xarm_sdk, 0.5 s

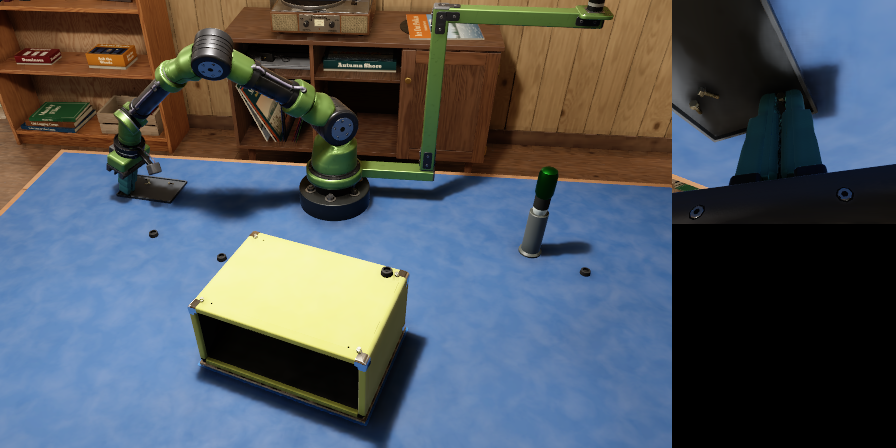R 25 -520 20, -11 -32 -94, 95 -32 -1, 6. Camera 1140 166 814, -78 -11 -61, -13 99 -1
arm.set_servo_cartesian([25.2, -520.0, 20.4, -179.7, 20.0, 71.7])
arm.set_gripper_position(55)

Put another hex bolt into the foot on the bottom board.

arm.set_servo_cartesian([63.6, -508.0, 39.0, -179.5, 16.2, 81.2])
arm.set_gripper_position(32)
